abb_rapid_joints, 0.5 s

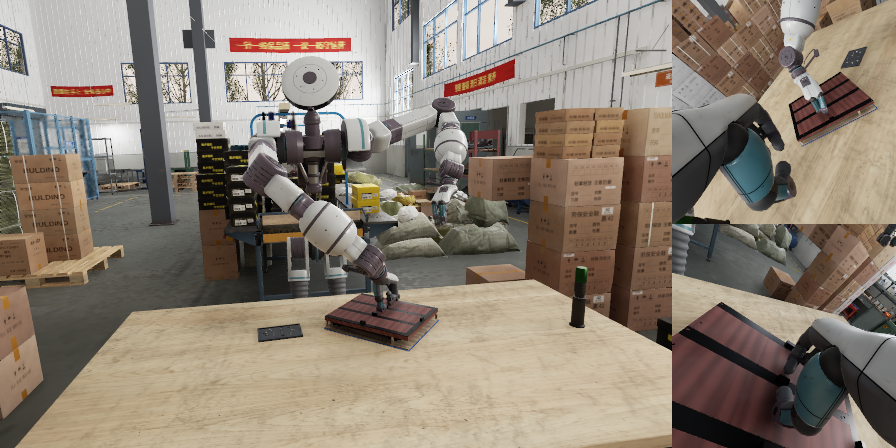R joints 90 2 -128 73 -27 43 74, 512 203 47, -3 10 -99, -71 70 9, 10, tips 24 36 133, 26 79 135, 9 54 86. L joints 53 118 -80 135 109 -13 -38, 329 469 293, 13 0 -99, -82 57 -11, 8, tips 24 -38 133, 26 -79 135, 9 -54 93. Torso joints 567. Base. Camera 1887 -155 630, -97 13 -19, 14 99 -3
T_ROB_R: MoveAbsJ [89.6,2.2,-128.5,73.2,-27.3,43.2,74.1], vmax, fine, tool0;
T_ROB_R: g_MoveTo 10.3;
T_ROB_R: Set_thumb [24.2,36.0,132.8];
T_ROB_R: Set_index [26.4,79.2,134.8];
T_ROB_R: Set_middle [8.9,54.0,86.4];
T_ROB_L: MoveAbsJ [52.5,118.0,-79.6,135.0,109.0,-13.5,-38.0], vmax, fine, tool0;
T_ROB_L: g_MoveTo 8.3;
T_ROB_L: Set_thumb [24.0,-37.6,132.9];
T_ROB_L: Set_index [26.4,-78.5,135.4];
T_ROB_L: Set_middle [9.0,-54.1,93.0];
Set_torso [567.4];
Set_base [0.0,0.0,0.0];

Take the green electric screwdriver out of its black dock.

T_ROB_R: MoveAbsJ [90.1,3.8,-125.7,75.3,-31.2,43.9,77.6], vmax, fine, tool0;
T_ROB_R: g_MoveTo 9.5;
T_ROB_R: Set_thumb [24.2,37.0,133.6];
T_ROB_R: Set_index [26.3,79.0,135.4];
T_ROB_R: Set_middle [8.9,54.1,92.3];
T_ROB_L: MoveAbsJ [52.5,118.1,-79.6,135.0,109.0,-13.4,-38.0], vmax, fine, tool0;
T_ROB_L: Set_thumb [23.9,-36.9,133.7];
T_ROB_L: Set_index [26.3,-78.0,135.4];
T_ROB_L: Set_middle [9.0,-54.1,92.3];
Set_base [0.1,-0.2,0.0];
